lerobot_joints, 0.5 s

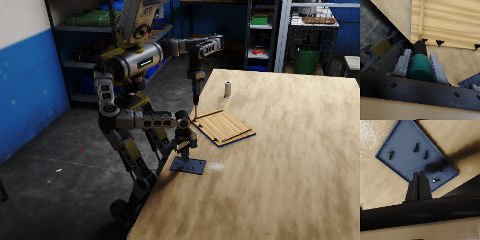R joints 75 42 -87 88 -98 80 -121, 486 -201 34, 0 6 -100, -21 -97 -6, 2. L joints 92 47 -82 130 98 -97 -40, 316 144 183, -1 0 -100, 83 -56 -1, 36. Torso joints 352. Base. Camera 1139 -1091 888, -52 69 -51, 81 59 -4
{"right_j1.pos": 74.8, "right_j2.pos": 42.2, "right_j3.pos": -87.3, "right_j4.pos": 88.1, "right_j5.pos": -98.4, "right_j6.pos": 79.7, "right_j7.pos": -121.5, "right_grip.pos": 2, "left_j1.pos": 92.1, "left_j2.pos": 46.8, "left_j3.pos": -81.9, "left_j4.pos": 130.1, "left_j5.pos": 97.7, "left_j6.pos": -96.6, "left_j7.pos": -40.2, "left_grip.pos": 33, "t1.pos": 352.1, "forward.pos": 0.0, "left.pos": 0.0, "turn_left.pos": 0.0}

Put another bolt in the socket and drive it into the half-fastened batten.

{"right_j1.pos": 70.0, "right_j2.pos": 46.0, "right_j3.pos": -78.7, "right_j4.pos": 91.6, "right_j5.pos": -86.0, "right_j6.pos": 71.4, "right_j7.pos": -106.8, "right_grip.pos": 0, "left_j1.pos": 91.7, "left_j2.pos": 47.0, "left_j3.pos": -82.3, "left_j4.pos": 130.3, "left_j5.pos": 97.0, "left_j6.pos": -96.2, "left_j7.pos": -40.3, "left_grip.pos": 23, "t1.pos": 351.8, "forward.pos": 0.0, "left.pos": -0.1, "turn_left.pos": 0.0}
